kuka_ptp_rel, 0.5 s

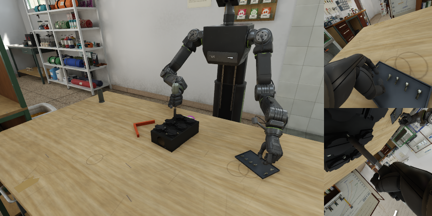R joints 32 28 -53 100 -19 -33 -35, 628 -76 196, 96 -26 -6, 24 95 -18, 0, tips 30 53 86, 16 29 61, 5 26 63, -7 22 60, -18 23 59. L joints 22 12 15 72 13 -56 20, 606 371 26, 19 -29 -94, -84 -55 0, 6, tips 14 -26 91, 15 -52 92, 6 -37 62, -8 -34 55, -18 -33 50. Torso joints 752. Base. Camera 1338 426 577, -72 -55 -42, -59 81 -5

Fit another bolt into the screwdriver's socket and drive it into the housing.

R: PTP_REL {A1 0.13, A2 0.11, A3 0.23, A4 -0.73, A5 1.09, A6 0.62, A7 0.61}
R: SET_index({index_x 0.1, index_y -0.9, index_z -1.9})
R: SET_middle({middle_x -0.3, middle_y 0.0, middle_z 0.9})
